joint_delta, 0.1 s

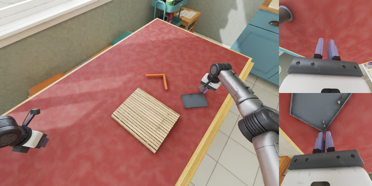R joints 66 33 -66 39 72 -82 45, 659 -419 38, -4 3 -100, 67 74 0, 8. L joints 64 89 -83 129 77 -76 33, 330 420 129, 0 0 -100, -15 -99 0, 16. Torso joints 383. Base. Head 0 58. Camera 229 0 679, 54 0 -84, 0 -100 0

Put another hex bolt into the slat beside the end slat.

R481523502568498496546510 B500500500 E499500
